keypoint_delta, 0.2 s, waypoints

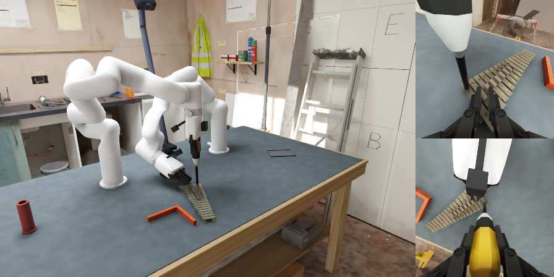R -63 423 1163, 1 100 0, 27 0 96, 33. L -115 566 1149, 79 43 -43, -44 -9 -89, 12. Camera 613, -1 31 95, 100 2 0

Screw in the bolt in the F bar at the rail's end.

R499505500500500510495500491 L502505501497502497501502505
